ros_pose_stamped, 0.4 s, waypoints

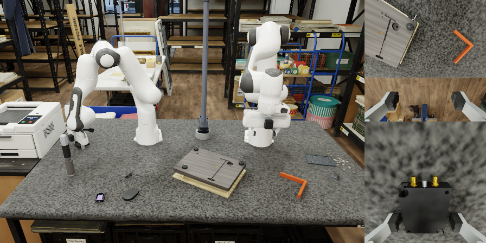R 149 -779 14, -1 0 -100, 67 74 0, 73. L 503 247 301, 1 0 -100, 0 100 0, 80. Camera 1585 -92 879, -90 -3 -44, -3 100 0
right_pose: {position: {x: 0.1490, y: -0.7787, z: 0.0143}, orientation: {x: -0.360, y: -0.933, z: 0.000, w: 0.003}}
right_gripper: {position: 0.0730}
left_pose: {position: {x: 0.5032, y: 0.2466, z: 0.3013}, orientation: {x: 0.000, y: 1.000, z: 0.000, w: 0.003}}
left_gripper: {position: 0.0800}

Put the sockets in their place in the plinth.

right_pose: {position: {x: 0.1490, y: -0.7787, z: 0.0144}, orientation: {x: -0.361, y: -0.933, z: 0.000, w: 0.002}}
right_gripper: {position: 0.0438}
left_pose: {position: {x: 0.5033, y: 0.2466, z: 0.3014}, orientation: {x: 0.000, y: 1.000, z: 0.000, w: 0.003}}
